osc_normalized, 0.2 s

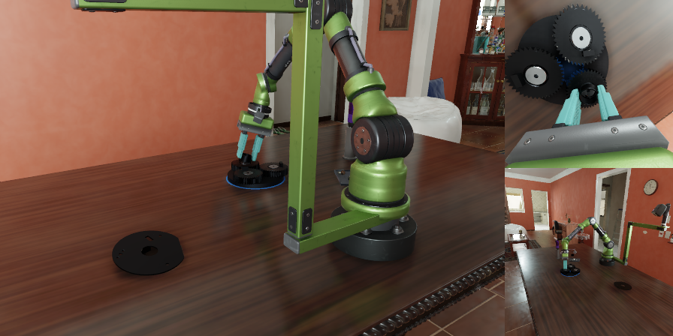R 483 2 819, 11 24 -96, 36 89 26, 33. Camera -494 604 1175, 80 -51 -33, -54 -84 0

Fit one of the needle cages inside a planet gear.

[0.002, 0.000, -0.012, 0.000, 0.000, 0.000, 0.50]
